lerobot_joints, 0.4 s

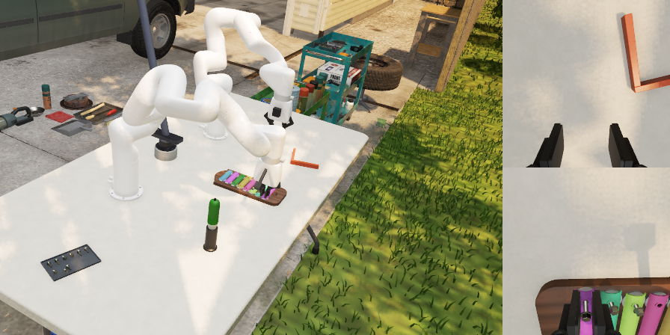R joints -12 34 45 112 -26 45 133, 519 -60 57, -5 8 -100, -100 -5 4, 11. L joints 29 -23 -24 151 -12 50 107, 390 302 150, 0 0 -100, 100 4 0, 45. Camera 1058 -1475 1010, -35 80 -49, 88 46 12
{"right_j1.pos": -12.3, "right_j2.pos": 34.5, "right_j3.pos": 44.8, "right_j4.pos": 112.2, "right_j5.pos": -25.7, "right_j6.pos": 45.4, "right_j7.pos": 133.2, "right_grip.pos": 12, "left_j1.pos": 28.9, "left_j2.pos": -22.9, "left_j3.pos": -23.8, "left_j4.pos": 151.4, "left_j5.pos": -11.8, "left_j6.pos": 50.2, "left_j7.pos": 106.6, "left_grip.pos": 50}

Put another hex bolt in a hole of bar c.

{"right_j1.pos": -12.0, "right_j2.pos": 34.7, "right_j3.pos": 44.6, "right_j4.pos": 112.1, "right_j5.pos": -25.8, "right_j6.pos": 45.3, "right_j7.pos": 133.4, "right_grip.pos": 8, "left_j1.pos": 28.9, "left_j2.pos": -22.9, "left_j3.pos": -23.8, "left_j4.pos": 151.4, "left_j5.pos": -11.8, "left_j6.pos": 50.2, "left_j7.pos": 106.7, "left_grip.pos": 50}
